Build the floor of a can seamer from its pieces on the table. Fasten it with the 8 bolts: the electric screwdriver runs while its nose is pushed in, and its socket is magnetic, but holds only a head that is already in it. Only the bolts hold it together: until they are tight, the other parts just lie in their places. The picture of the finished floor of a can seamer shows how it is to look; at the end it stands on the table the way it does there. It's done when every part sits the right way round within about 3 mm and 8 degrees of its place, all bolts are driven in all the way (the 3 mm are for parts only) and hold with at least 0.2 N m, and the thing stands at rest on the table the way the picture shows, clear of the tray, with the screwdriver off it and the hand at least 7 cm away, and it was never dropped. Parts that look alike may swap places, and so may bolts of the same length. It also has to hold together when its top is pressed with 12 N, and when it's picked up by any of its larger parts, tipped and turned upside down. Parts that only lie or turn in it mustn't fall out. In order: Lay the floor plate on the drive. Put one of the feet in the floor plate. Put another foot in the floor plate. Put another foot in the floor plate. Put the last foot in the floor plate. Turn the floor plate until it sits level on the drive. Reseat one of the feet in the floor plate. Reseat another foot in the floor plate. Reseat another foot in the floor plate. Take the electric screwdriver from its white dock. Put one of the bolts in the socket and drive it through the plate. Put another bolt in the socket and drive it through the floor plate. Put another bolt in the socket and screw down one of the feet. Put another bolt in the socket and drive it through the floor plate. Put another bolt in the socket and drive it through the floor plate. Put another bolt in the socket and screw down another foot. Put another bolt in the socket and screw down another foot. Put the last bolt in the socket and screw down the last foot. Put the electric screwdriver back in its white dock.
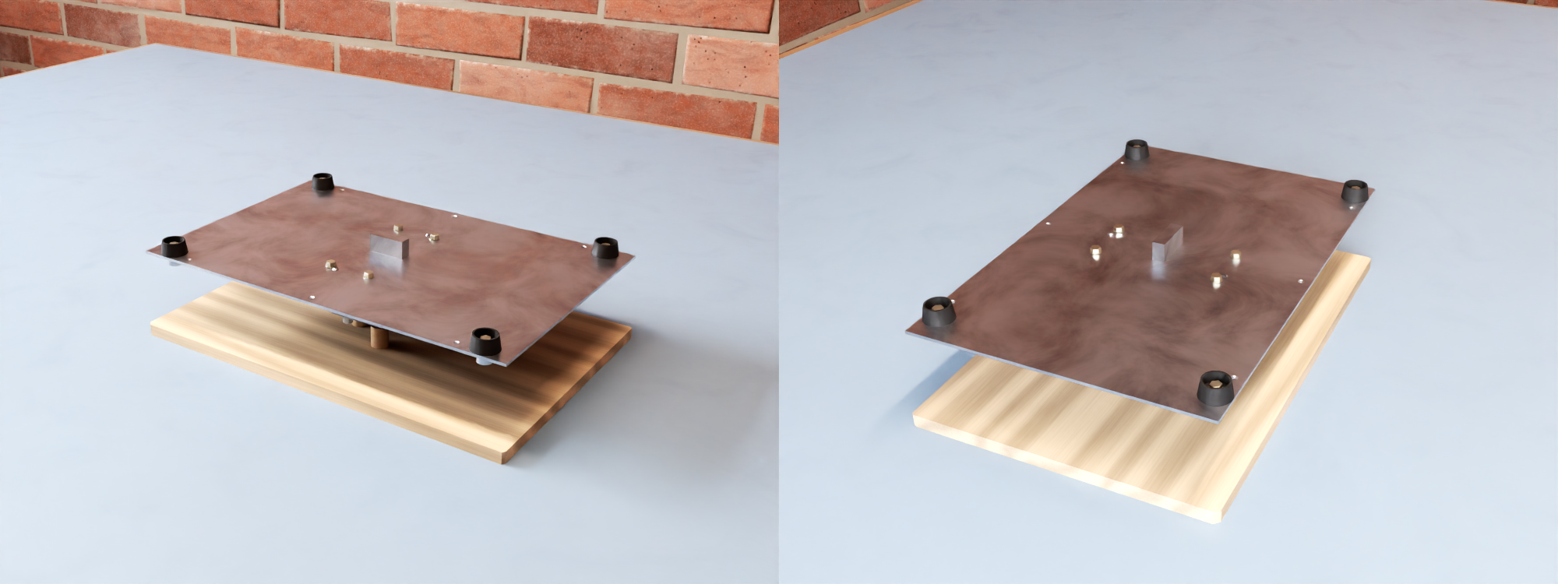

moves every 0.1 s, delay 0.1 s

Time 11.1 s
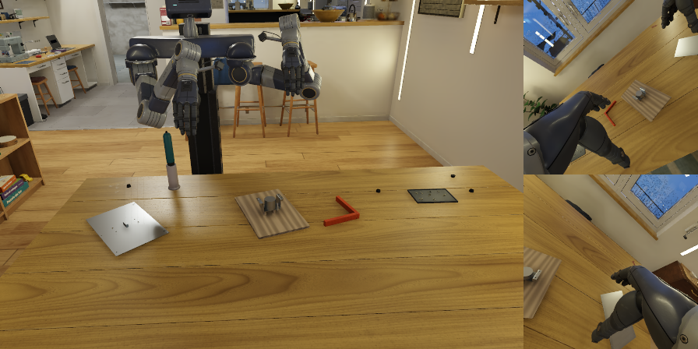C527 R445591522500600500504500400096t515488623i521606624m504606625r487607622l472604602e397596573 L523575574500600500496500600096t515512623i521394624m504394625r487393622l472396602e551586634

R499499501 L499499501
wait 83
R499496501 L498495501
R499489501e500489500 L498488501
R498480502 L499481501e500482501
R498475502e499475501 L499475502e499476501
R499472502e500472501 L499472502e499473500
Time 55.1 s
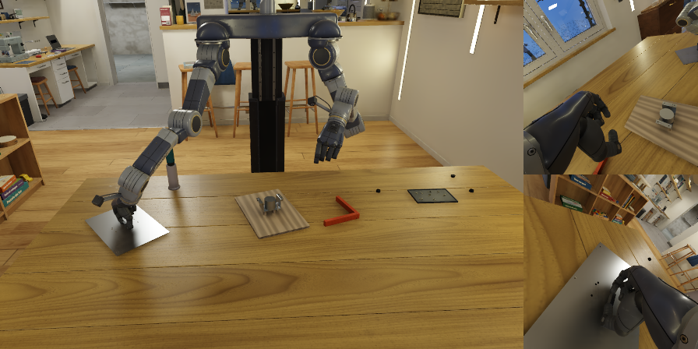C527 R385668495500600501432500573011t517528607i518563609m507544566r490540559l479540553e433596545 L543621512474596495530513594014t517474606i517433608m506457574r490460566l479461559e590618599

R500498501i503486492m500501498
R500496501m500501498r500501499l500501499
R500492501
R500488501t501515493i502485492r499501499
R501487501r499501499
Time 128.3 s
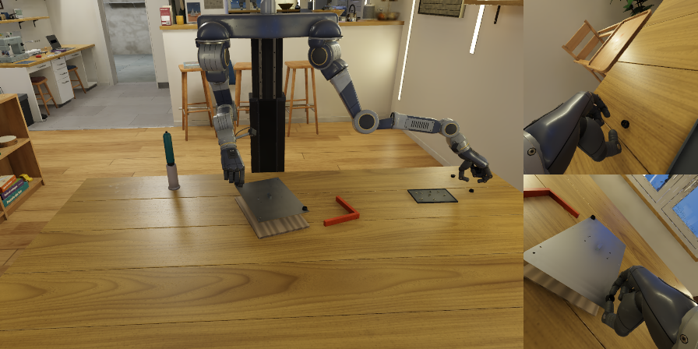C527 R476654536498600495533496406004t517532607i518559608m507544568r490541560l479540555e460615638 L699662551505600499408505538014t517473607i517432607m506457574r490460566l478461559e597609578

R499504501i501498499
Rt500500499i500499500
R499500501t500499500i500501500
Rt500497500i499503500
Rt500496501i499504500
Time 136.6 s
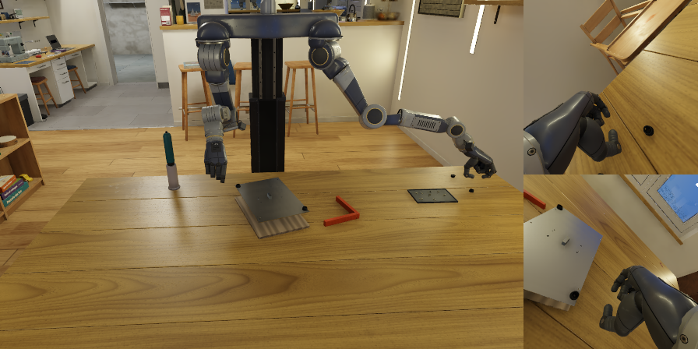C527 R458644527498600498510498401015t517526607i517567608m506544574r490540566l478539560e460621624 L711662562504600500400504507014t517473607i517432607m506457574r490460566l478461559e607601579

R467493482501515499500 L509498510500491499500
R476495487500511499500 L502498504
R487498493500506500500
hold
hold
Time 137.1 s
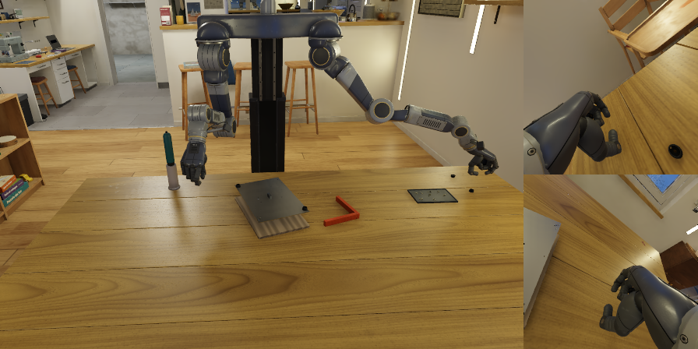C527 R445641520499600500489500401015t517526607i517567608m506544574r490540566l478539560e459623614 L715662565505600501400505496014t517473607i517432607m506457574r490460566l478461559e610599579

hold
hold
hold
hold
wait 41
L498499499500502500500
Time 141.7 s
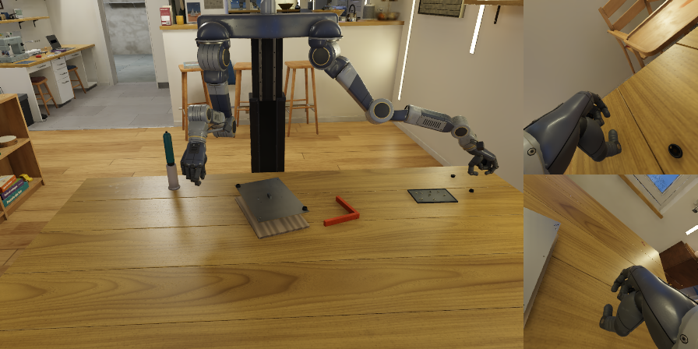C527 R446641520499600500489500401015t517526607i517567608m506544574r490540566l478539560e459623615 L715662565505600501400505496014t517473607i517432607m506457574r490460566l478461559e610599579

L490502491500509500500
L482505483500518500500
L475507476500525500500
L472507471500529500500
L472509471500529500500
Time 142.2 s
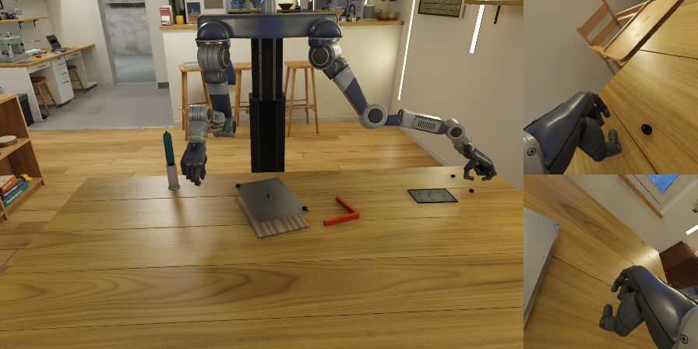C527 R446641520499600500489500401015t517526607i517567608m506544574r490540566l478539560e459623615 L705665555505600500405505531014t517473607i517432607m506457574r490460566l478461559e602605578

L476510475499525500500
R499499501 L485511485499516500500
L493510494499507500500
L497506500
hold
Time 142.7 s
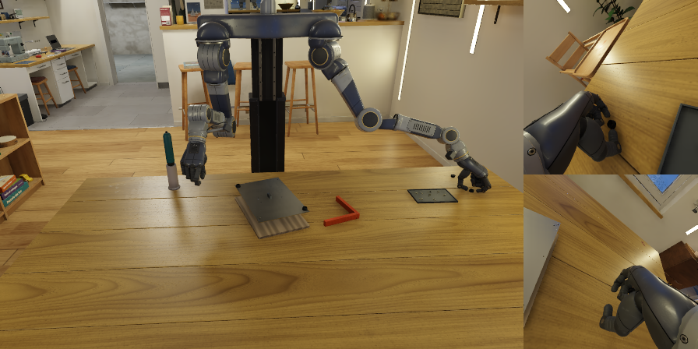C527 R446641520499600500489500401015t517526607i517567608m506544574r490540566l478539560e459623614 L698670547505600498416505554014t517473607i517432607m506457574r490460566l478461559e600607579

R499500501
hold
Lt501501500
Lt501502500
hold
hold
Lt500502501
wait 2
Lt500502501
hold
Lt500497501i500505500
hold
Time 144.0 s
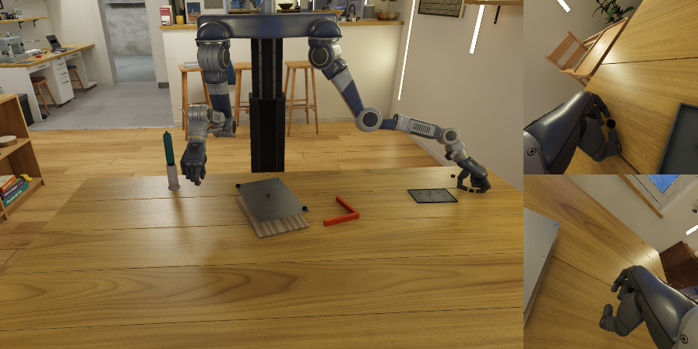C527 R446641520499600500489500401015t517526607i517567608m506544574r490540566l478539560e459623615 L698671547505600498416505554013t517473606i517433608m506457574r490460566l478461559e600607579

L500500500500500500500t500496500
L500500500t500497500i500505500
Lt500497500
Li500505500
Lt500497500i500505500
